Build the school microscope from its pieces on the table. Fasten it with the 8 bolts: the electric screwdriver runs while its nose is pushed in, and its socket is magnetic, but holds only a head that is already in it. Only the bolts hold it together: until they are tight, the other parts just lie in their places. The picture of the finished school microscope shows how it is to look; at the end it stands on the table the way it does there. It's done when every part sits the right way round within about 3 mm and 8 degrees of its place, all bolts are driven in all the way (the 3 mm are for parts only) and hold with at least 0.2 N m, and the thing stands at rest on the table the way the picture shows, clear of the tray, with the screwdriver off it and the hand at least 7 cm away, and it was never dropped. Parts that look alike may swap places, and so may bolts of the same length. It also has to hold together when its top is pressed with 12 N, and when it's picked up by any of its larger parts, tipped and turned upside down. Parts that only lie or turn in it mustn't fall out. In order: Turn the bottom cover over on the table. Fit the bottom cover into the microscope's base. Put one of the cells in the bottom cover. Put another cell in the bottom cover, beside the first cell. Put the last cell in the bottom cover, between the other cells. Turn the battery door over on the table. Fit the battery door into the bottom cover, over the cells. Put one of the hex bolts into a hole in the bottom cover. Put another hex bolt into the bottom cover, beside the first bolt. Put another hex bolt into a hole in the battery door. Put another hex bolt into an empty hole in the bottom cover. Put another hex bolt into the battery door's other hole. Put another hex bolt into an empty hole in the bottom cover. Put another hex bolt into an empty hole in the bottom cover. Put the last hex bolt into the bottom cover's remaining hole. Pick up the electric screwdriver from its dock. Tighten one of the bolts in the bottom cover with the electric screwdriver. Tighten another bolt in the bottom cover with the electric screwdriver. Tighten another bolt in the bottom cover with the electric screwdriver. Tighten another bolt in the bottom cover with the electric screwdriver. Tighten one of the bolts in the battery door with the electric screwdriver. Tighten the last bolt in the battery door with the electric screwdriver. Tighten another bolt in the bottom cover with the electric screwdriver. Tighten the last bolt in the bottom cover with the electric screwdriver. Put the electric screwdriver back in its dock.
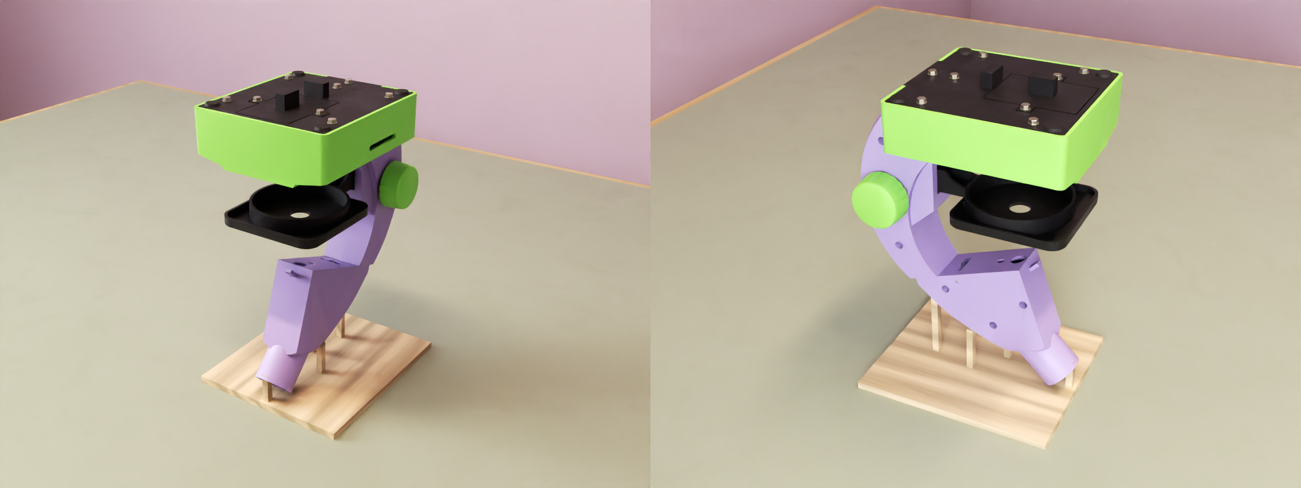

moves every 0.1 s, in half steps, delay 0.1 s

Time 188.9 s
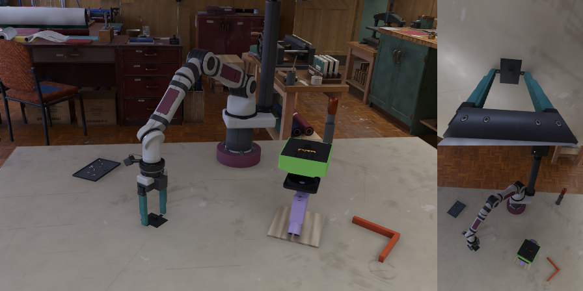C524 R457667498501600500558499582065

R500500500501500502484
hold
hold
hold
R500500500500500500483
hold
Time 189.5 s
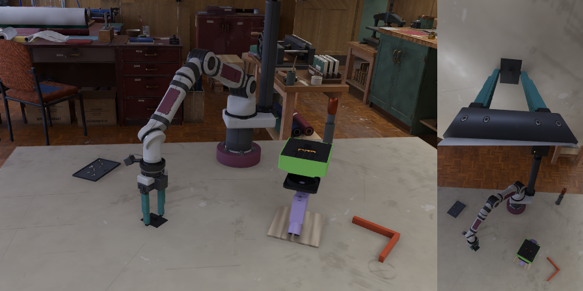C524 R457667498500600501558500582049

hold
hold
R500500500500500500488
hold
R500502500
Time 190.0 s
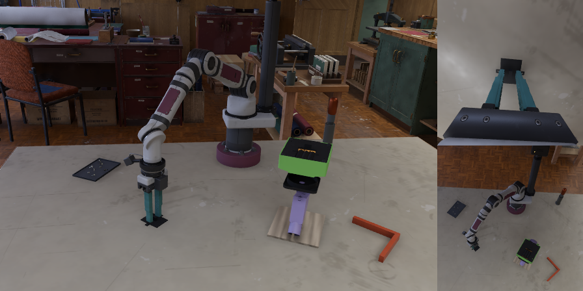C524 R457667498500600501558500582020

R500504500
hold
R500502500
R500500500500500500480
hold
hold
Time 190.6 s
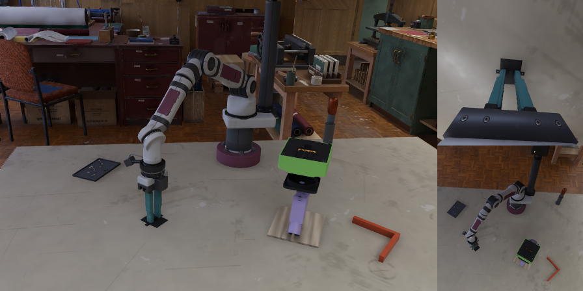C524 R457668498500600501558500582020

hold
hold
hold
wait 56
R498494501
R502484499
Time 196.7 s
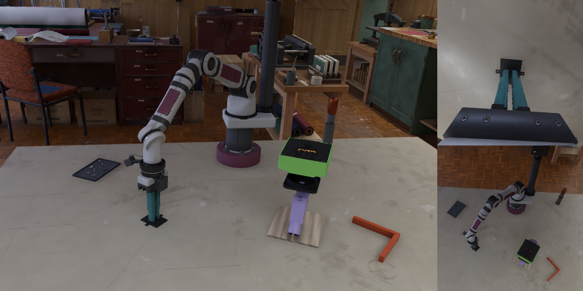C524 R457668498500600501558500582007

R507470497500504500500
R518460492500508500500
R534448483501514497500
R549440476501518497500
R561434471502524499500
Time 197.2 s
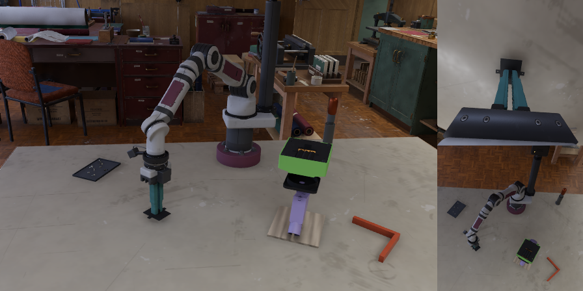C524 R461660496500600500562500578007

R571434467500528500500
R577432466499530498500
R580432467501530497500
R580432469501532497500
R580432473501532497500
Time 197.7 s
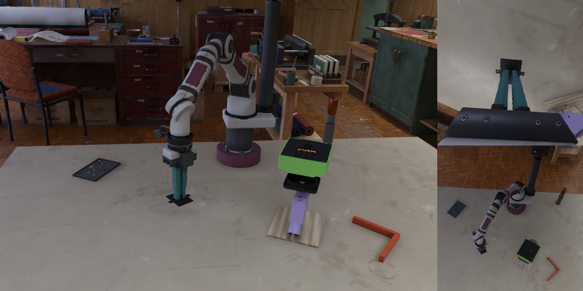C524 R478642489500600500579500561007

R582432477499530498500
R583434479499530498500
R582432483499530498500
R582432488501530497500
R583430490501530497500
